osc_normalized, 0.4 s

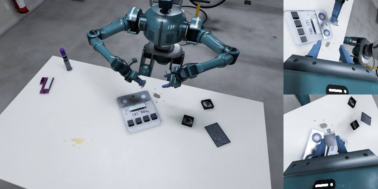R 453 -39 200, -24 59 -77, 41 78 48, 33. L 467 114 277, -21 -62 -76, -94 -9 33, 58. Base. Camera 1256 210 1136, -59 -18 -78, -29 96 0

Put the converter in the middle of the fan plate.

[0.017, -0.147, -0.357, -0.589, 0.002, -0.425, 0.64, -0.106, 0.571, -0.025, 0.518, -0.345, 0.134, -0.05, 0.000, 0.000, 0.000]
